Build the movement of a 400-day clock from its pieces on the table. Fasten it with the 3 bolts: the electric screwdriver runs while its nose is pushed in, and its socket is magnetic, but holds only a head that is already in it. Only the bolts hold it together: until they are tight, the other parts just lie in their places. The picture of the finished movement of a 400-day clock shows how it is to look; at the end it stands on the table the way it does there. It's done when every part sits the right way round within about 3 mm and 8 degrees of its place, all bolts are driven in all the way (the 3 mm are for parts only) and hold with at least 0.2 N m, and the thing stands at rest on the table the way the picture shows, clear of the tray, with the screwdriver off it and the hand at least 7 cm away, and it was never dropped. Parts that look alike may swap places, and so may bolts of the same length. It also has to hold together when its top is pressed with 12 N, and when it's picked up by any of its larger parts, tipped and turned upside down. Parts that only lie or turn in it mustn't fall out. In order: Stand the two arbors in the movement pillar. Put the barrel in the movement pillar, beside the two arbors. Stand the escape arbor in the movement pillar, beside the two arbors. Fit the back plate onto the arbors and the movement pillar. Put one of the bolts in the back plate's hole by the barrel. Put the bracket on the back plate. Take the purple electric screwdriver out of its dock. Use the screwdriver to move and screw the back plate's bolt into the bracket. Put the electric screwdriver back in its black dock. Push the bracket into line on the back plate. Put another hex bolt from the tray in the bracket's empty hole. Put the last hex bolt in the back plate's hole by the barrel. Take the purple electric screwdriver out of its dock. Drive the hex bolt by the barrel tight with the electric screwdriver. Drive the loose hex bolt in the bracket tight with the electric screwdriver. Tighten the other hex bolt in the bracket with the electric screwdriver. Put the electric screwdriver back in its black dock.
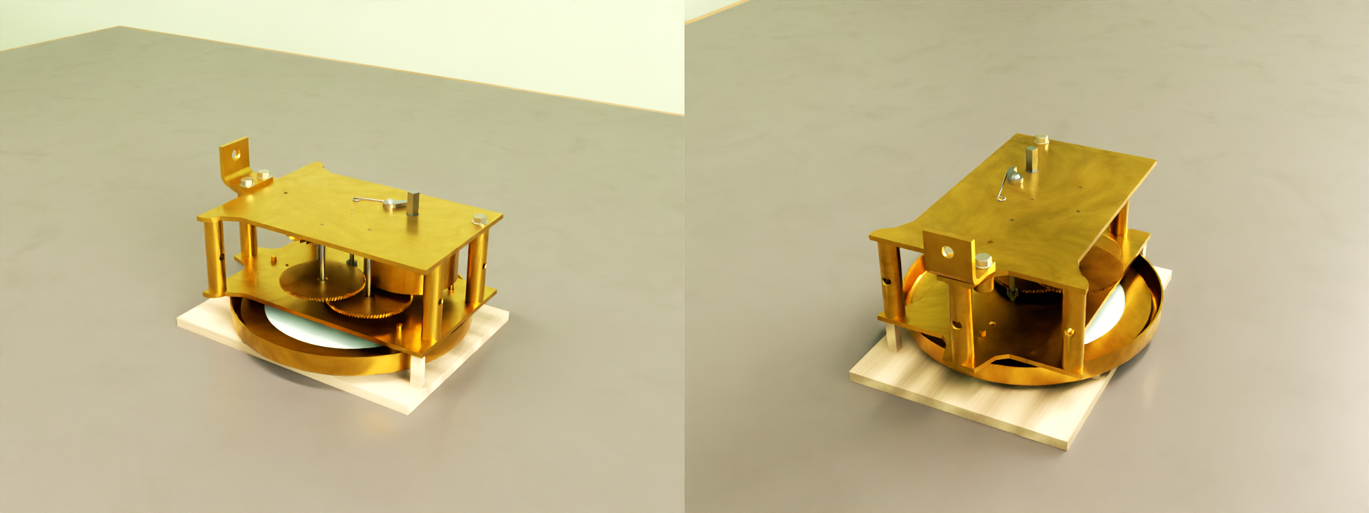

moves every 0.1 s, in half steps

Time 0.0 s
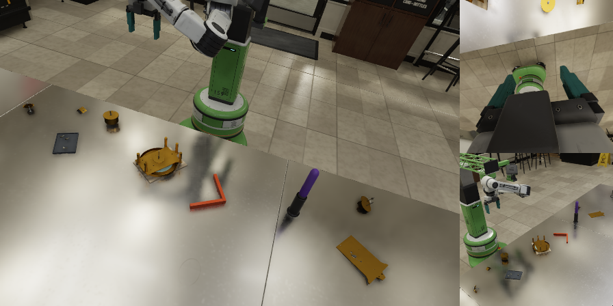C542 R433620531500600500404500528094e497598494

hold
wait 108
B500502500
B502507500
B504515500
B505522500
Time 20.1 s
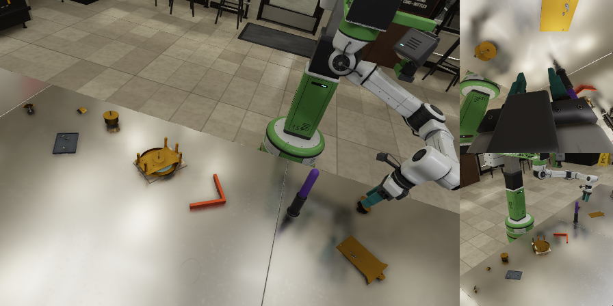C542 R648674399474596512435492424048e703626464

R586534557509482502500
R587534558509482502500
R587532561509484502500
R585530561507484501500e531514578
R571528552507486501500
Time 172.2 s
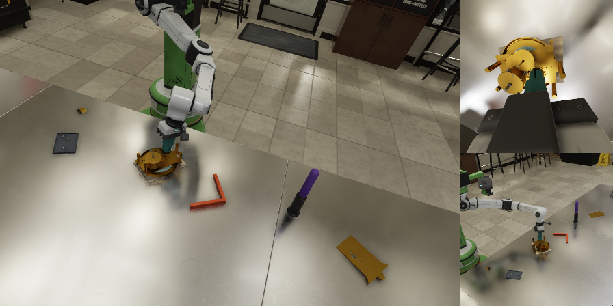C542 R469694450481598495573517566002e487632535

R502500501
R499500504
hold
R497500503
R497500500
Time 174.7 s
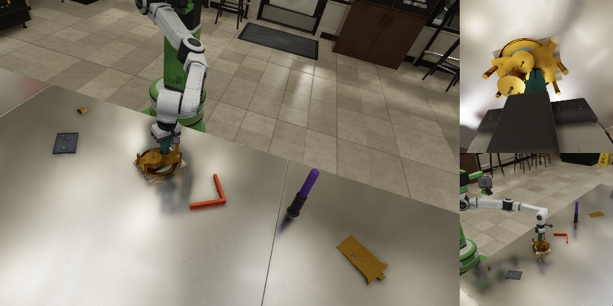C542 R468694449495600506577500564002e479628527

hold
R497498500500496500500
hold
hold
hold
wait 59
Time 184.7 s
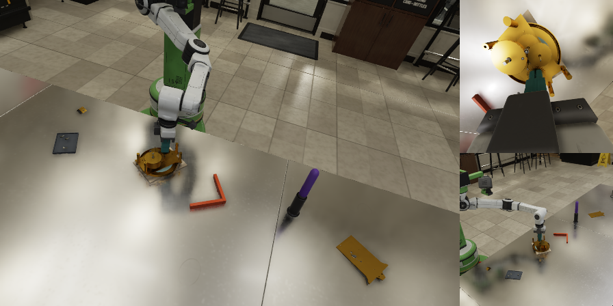C542 R468694449494600499487500599002e484630531

R497500500502612501500e485488484
R499500502500612500500
R500500500500612500500
R500500500500598500500
R498500499500558500500
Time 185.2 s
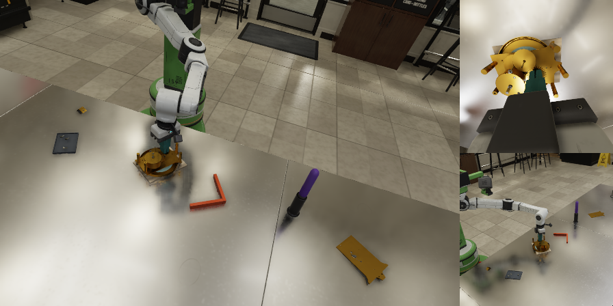C542 R467694449496600505575500566002e480628528

R497500500500516500500
R498500499501490498500
R498500499501482498500e497492497
R498500499500486500500
hold
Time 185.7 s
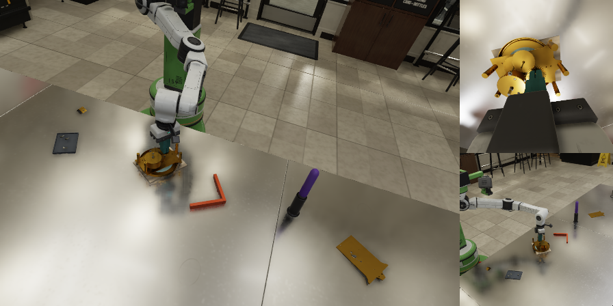C542 R467694449497600506575499566001e480627527

hold
hold
hold
hold
hold
hold
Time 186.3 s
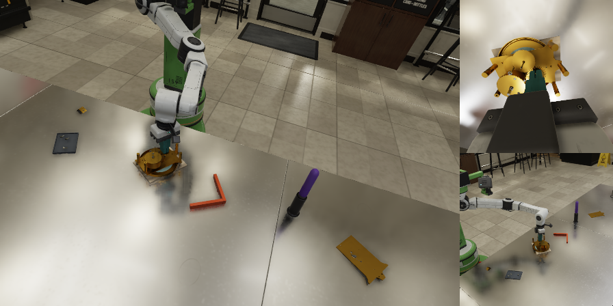C542 R467694449497600506575499566001e480627527

hold
hold
hold
hold
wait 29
R502500501495500506500
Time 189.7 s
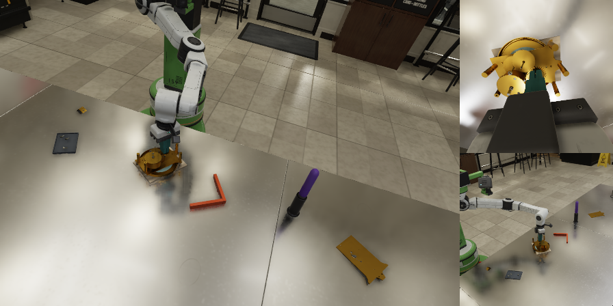C542 R467694449497600506575499567001e480627527

R505500504486500514500
R505500507482498519500
R505498507483492520500
R505498504491464516500
R503500503504428514500
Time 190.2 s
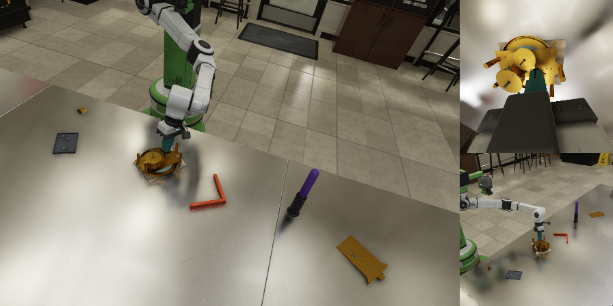C542 R468694450483598492560517578001e489633537

R500500500512404513500e508508509
R499500502515394513500
R499500502515392513500
R500500500514392514500e508508512
R500500500514392514500
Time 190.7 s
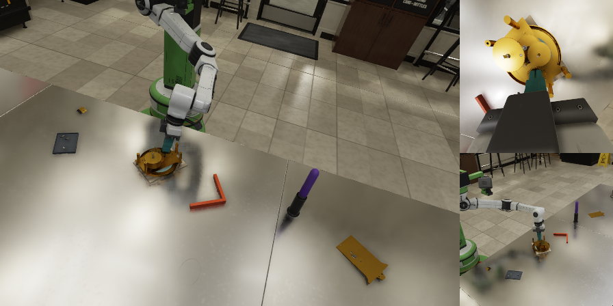C542 R469694450481597486468507595001e491635540

R499498502515390513500
R499498502515390513500
R499498502515392513500e504504508
R498498499515422504500
R495500496515466492500
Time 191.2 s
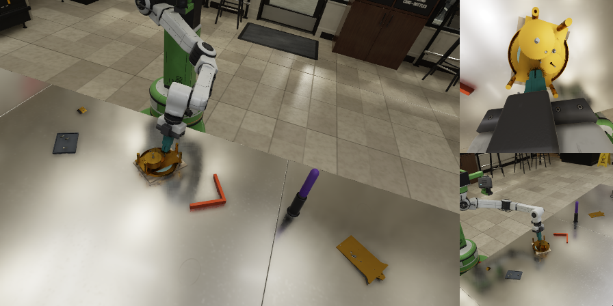C542 R468694450487598485408494539001e491636541

R494500495516500485500
R494500495514520483500
R495500496510552488500
R496500499504586493500
R497498500501604498500e492488488
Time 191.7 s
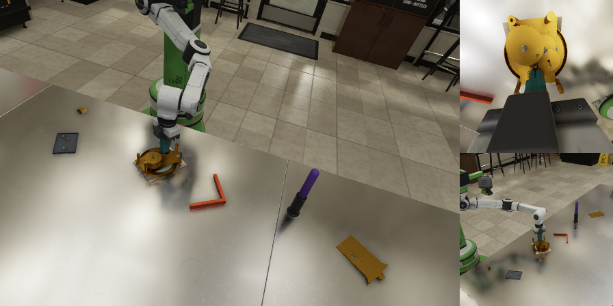C542 R467694449495600496434500575001e485631533

R499498502500610500500
R499498502500612500500
R499498502500612500500
R499498502500610500500e489488488
R500498500500610500500
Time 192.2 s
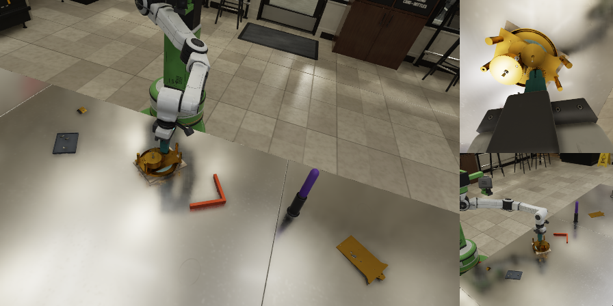C542 R467694449494600502528500596001e483629530

R500498500500610500500
R500498500500610500500
R500498500500578500500
R498498499500534500500
R497500500500500500500
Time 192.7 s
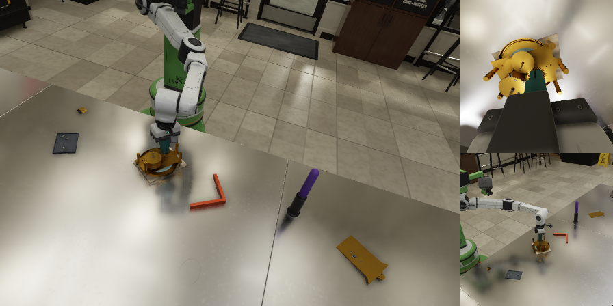C542 R467694449497600505580499560001e480628528

R497500500500484500500e501494498
R497500500500484500500
hold
hold
hold
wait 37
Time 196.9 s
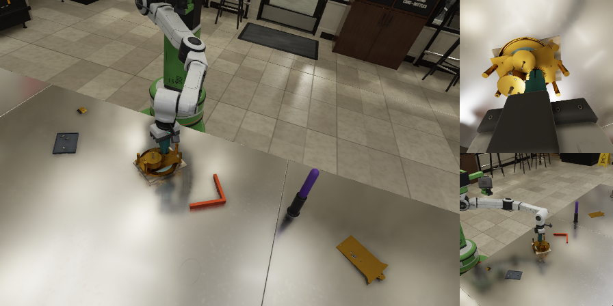C542 R467694449497600505575499566001e480627528

R499498502500498500500
R499498502498498499500
hold
hold
hold
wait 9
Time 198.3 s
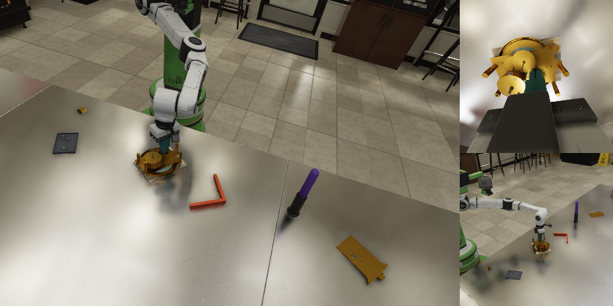C542 R467694449498600504574499567001e481627528

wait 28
R500498500499500502514
R500500500500500500512
R500500500500500500500
hold
R500498500
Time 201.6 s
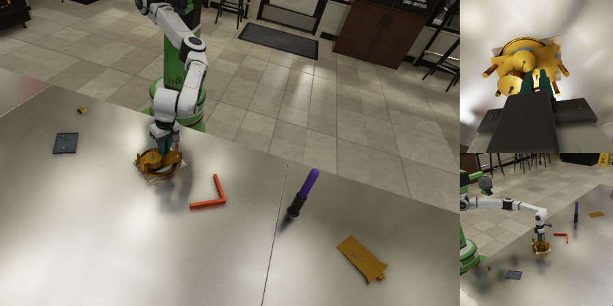C542 R467694449498600504574499567015e481627528

hold
hold
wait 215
R500494500
R500482500
R500466500
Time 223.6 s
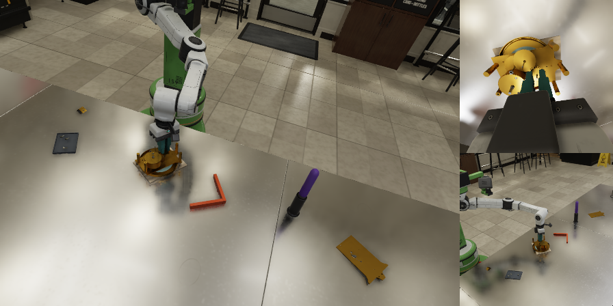C542 R467692449498600504574499567013e481626528

R500452500
R499440502
R499430502
R500430503e503480500
R502436501
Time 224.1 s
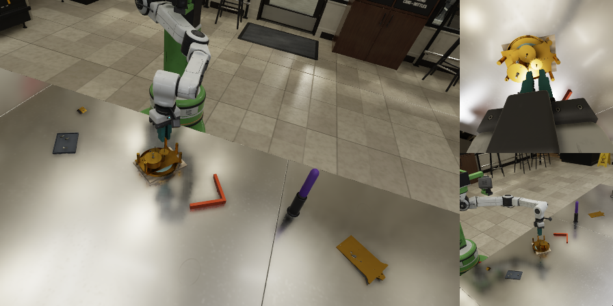C542 R467678449498600504574499567013e483620528

R502452501e498494499
R500466500
R498480499
R498488499
hold
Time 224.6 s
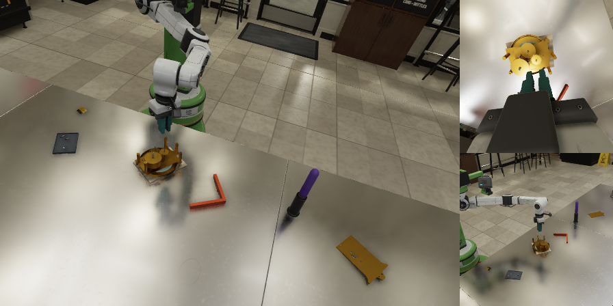C542 R467668449498600504574499567013e482618528

hold
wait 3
B501502500
B502507500
B503513500
R502500501 B504518500
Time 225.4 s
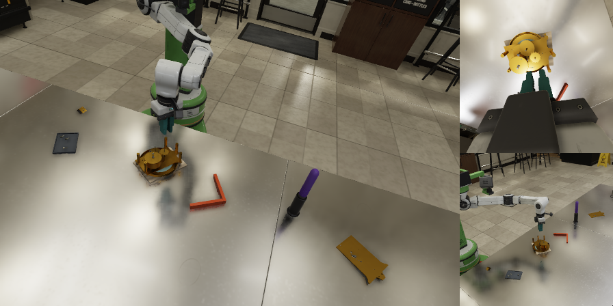C542 R469668448498600504574499567013e485618526

B506523500
B507529500
B508535499
B510540499
B511544500
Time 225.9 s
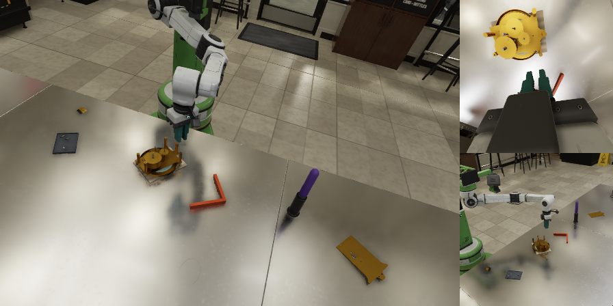C542 R484669439498600504574499567013e500618518

B512549500
B513553500
B514557500
B514560499
B515563499
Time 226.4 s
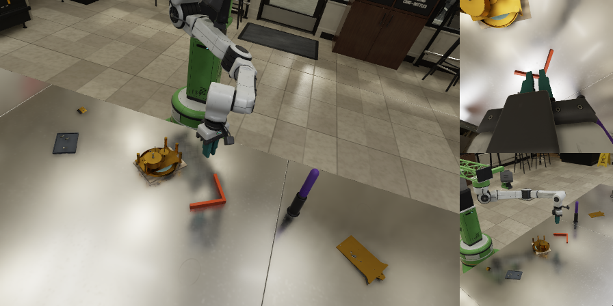C542 R511669424498600504575499567013e527618503

B516565500
B516567500
B517568499
B517569499
B517569500
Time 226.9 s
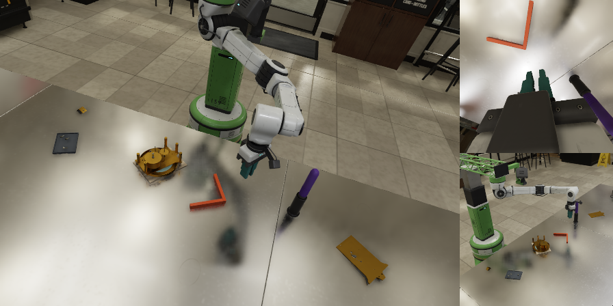C542 R543669405498600504575499566013e560618484

B517569500
B517569499
B516568499
B516566500
B516564500
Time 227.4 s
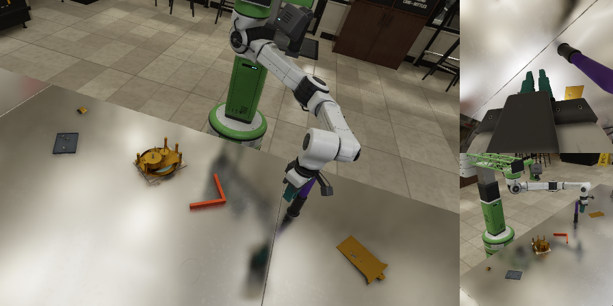C542 R573669388498600504575499566013e593618465

B515562500
B514559500
B514555499
B513551499
B511548500
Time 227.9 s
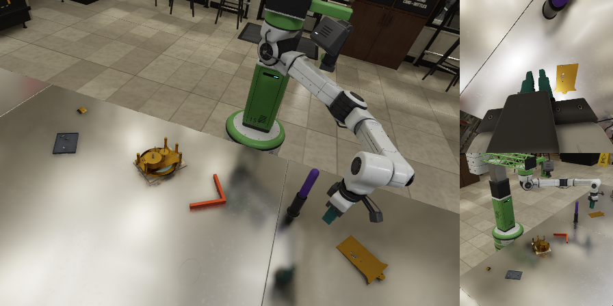C542 R604669370498600504575499566013e621618448

B510543500
B509538500
B508533500
B507528500
B506522500
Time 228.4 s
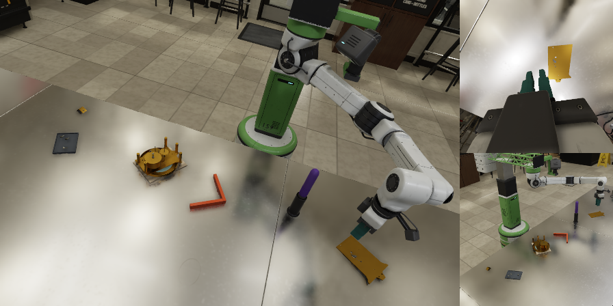C542 R622669360498600504575499566013e639618438

B504516500
B502511500
hold
hold
hold
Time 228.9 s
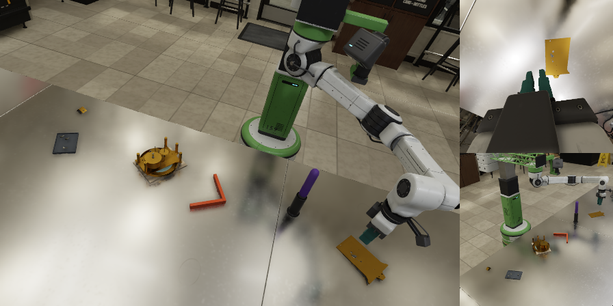C542 R626669357498600504575499566013e643618436

hold
hold
hold
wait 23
R502502501500500500540
R510512503500502500540
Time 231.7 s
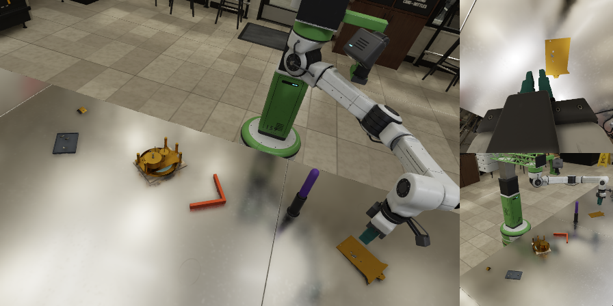C542 R626669357498600504575499566013e643618436

R522526505498502499540
R533540507498504499540
R540552508497506500540
R552566513497506500540
R558574515497506500540
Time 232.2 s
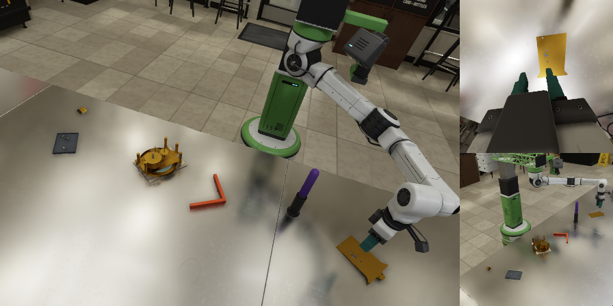C542 R636681359498600503577500563044e647625440

R558576515497508497540
R554570514497508497540
R541560511498506499532
R526550506
R512536502
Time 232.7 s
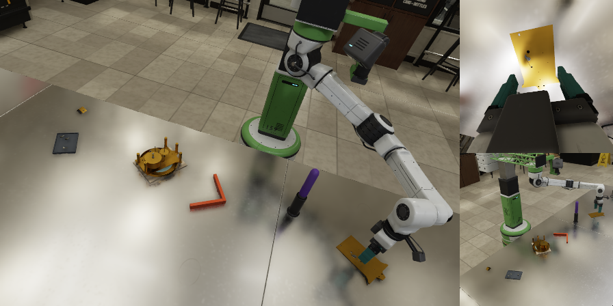C542 R648698362499600501581500559089e648633444

R503524500
hold
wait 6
R500500500
hold
hold
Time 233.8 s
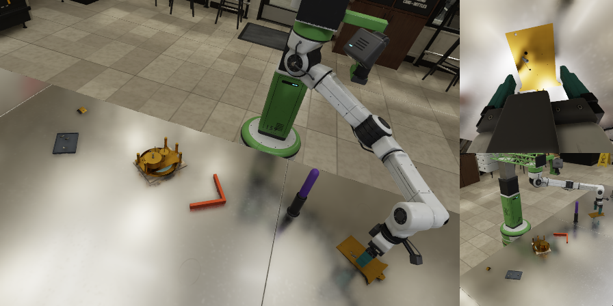C542 R648701362499600501581500559094e648635444

hold
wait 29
R500510500e503498503
R500522500497500500500
R500528500
R500530500
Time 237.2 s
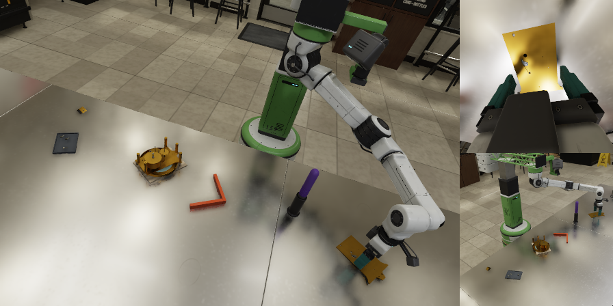C542 R648706362499600500581501559094e648636444

R500528500
R500520500
R499510502
hold
hold
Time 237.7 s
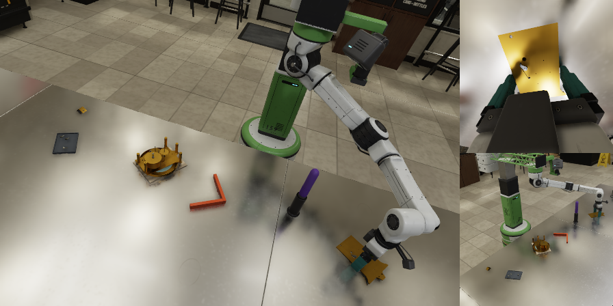C542 R648710362499600500581501559094e647638444

R500498500500500500489
hold
hold
hold
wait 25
R500490500
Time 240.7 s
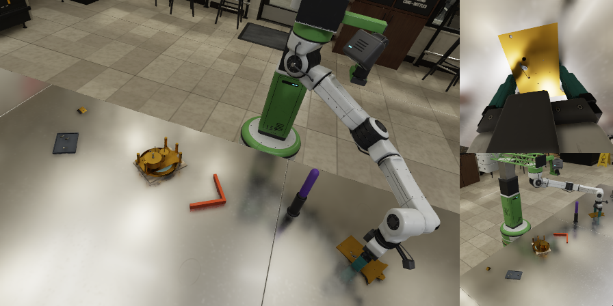C542 R648710362499600500581501559091e647638444

R498476499
R484464497500494500500
R464458493500486500500
R437462488499476502500
R415468486499466502500
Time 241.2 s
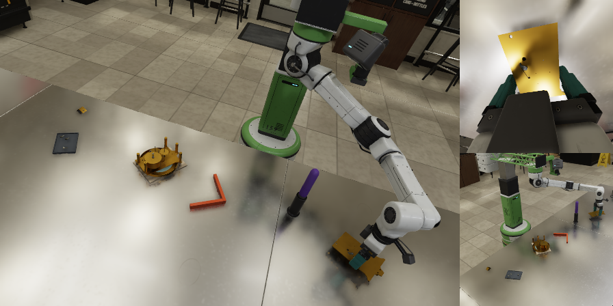C542 R639701360499600499572501569091e647636443

R398474484499460502500
R392476482502458501500e466494472
R392478482502458501500
R395480482499460502500
R396480483499460502500
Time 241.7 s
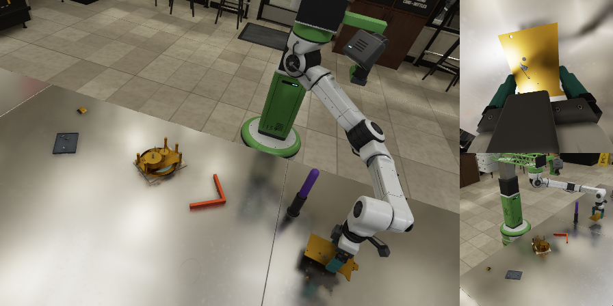C542 R611696356498600498542502591091e638635436

R398478484499458502500
R396478490500456503500e452492470
R395476500500454503500
R396476514500454503500
R402476529500452503500
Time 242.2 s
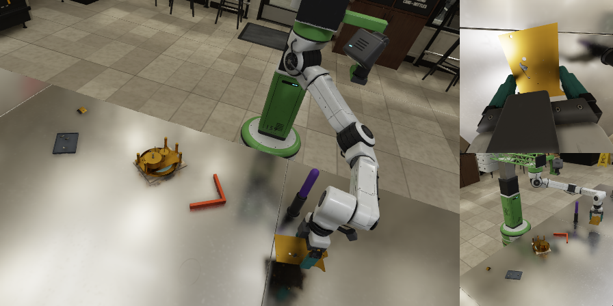C542 R583691356497600497501503600091e627635429

R412474546500450503500e488508498
R420474558500450503500
R432474574500454503500
R443476588500458503500
R458478599500460503500e526518519
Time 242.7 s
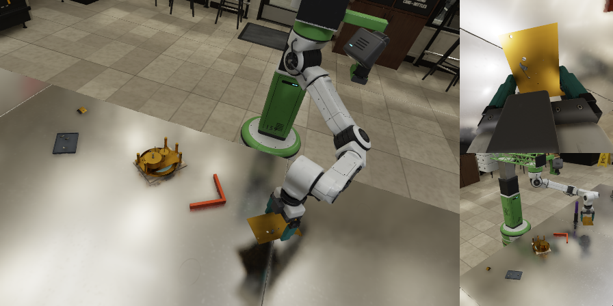C542 R565684375497600495460503592091e626640431

R469478602503464503500e534500518
R479482603503468503500e540484515
R486484601502474501500e540476515
R492488587502478501500e535474514
R495488571503482503500e525484511
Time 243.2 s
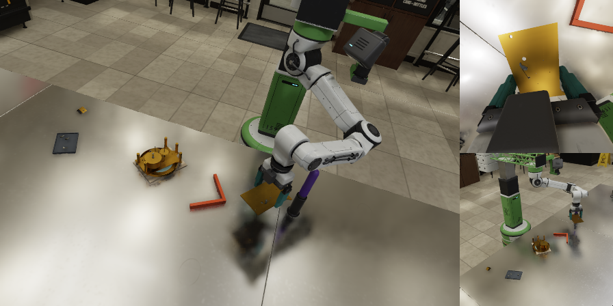C542 R560681400497600495438502578091e636637435

R497492553502486501500e518490507
R497494537502492501500e510490503
R497494519502496501500
hold
hold
hold
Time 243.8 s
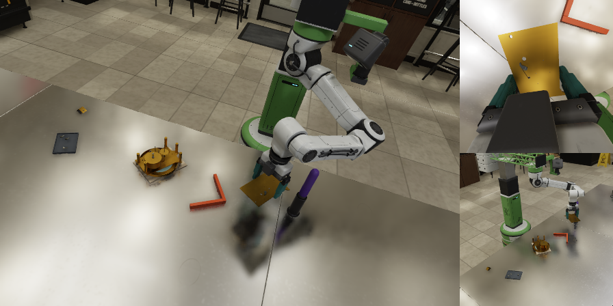C542 R560680406496600496434500575091e638635436

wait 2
B500498500
B500492500
R500498500498500499500 B501481500
R499498502 B501470500
B501461500
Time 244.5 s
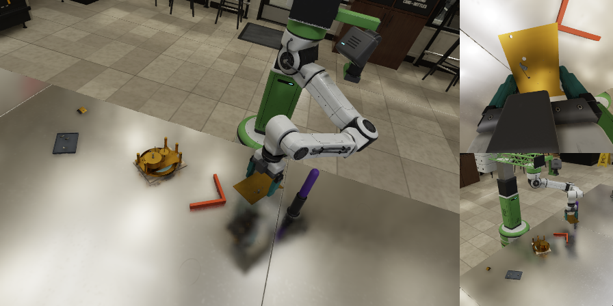C542 R552680408496600496434501575091e630635438

B502453500
B502445500
B502439500
B502436500
B502434500
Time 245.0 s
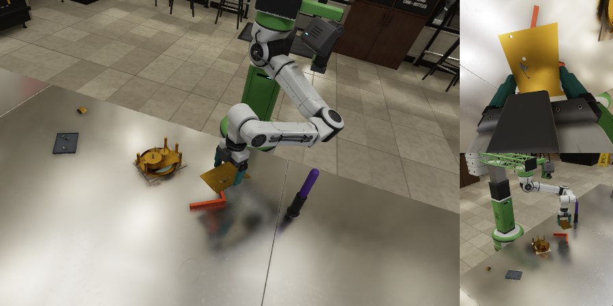C542 R522680416496600496434501575091e601635446

B502435500
B502438500
B502443500
B502450500
B502458499
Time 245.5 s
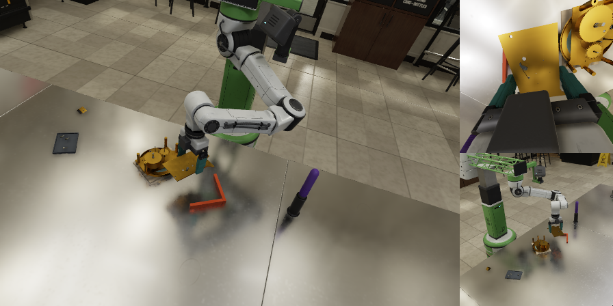C542 R491680424497600496434501575091e570635454

B501468499
B501478500
B500490500
hold
hold
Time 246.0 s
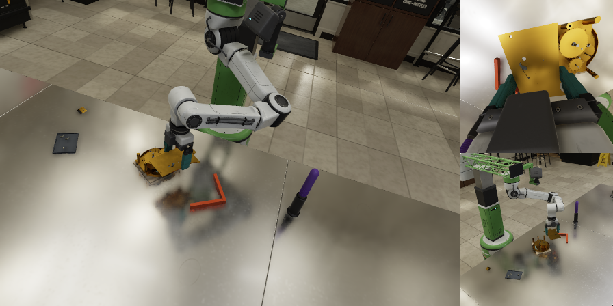C542 R482680426497600496434501575091e560635456

hold
hold
hold
hold
hold
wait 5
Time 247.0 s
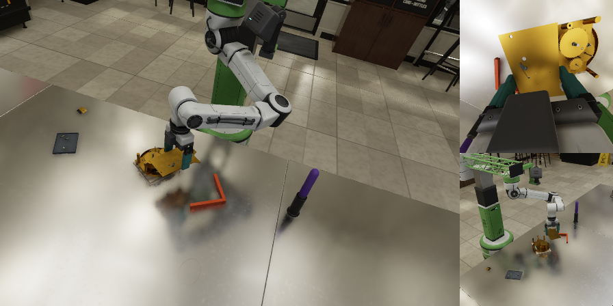C542 R481680426496600496434501575091e560635456

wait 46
R502496501
R506494500
R508496499499498502500
R506506500
R502512501
